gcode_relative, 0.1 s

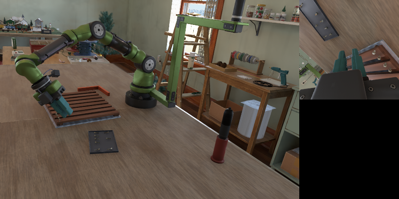R 418 180 74, -57 17 -80, 64 -51 -57, 15. Camera 584 1042 476, -49 -80 -36, -87 48 11

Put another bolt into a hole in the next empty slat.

G91 G1 X-8.2 Y11.7 Z0.1 A6.0 B-1.5 C7.6 S12.1
